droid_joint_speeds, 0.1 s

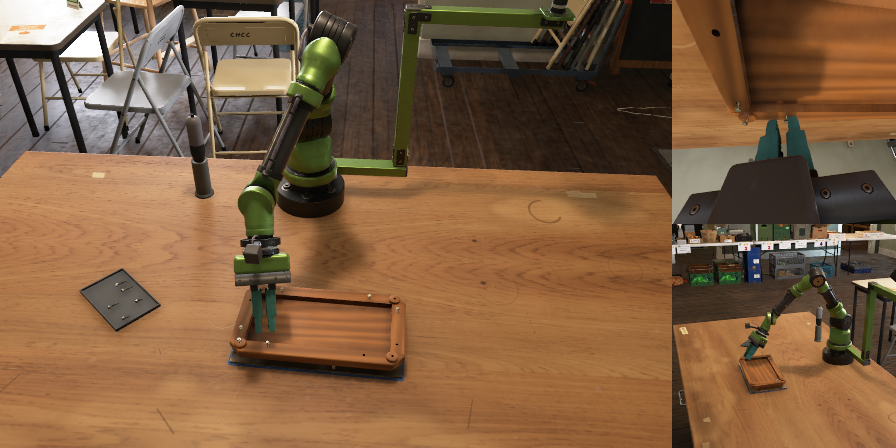R joints -25 32 -40 119 88 32 67, 487 -34 71, 59 9 -80, -22 97 -5, 11. Camera 1165 121 830, -79 -4 -61, -6 100 1

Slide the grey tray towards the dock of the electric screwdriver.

[0.50, 0.07, -0.14, -0.24, -1.16, 0.64, 0.03, 0.88]
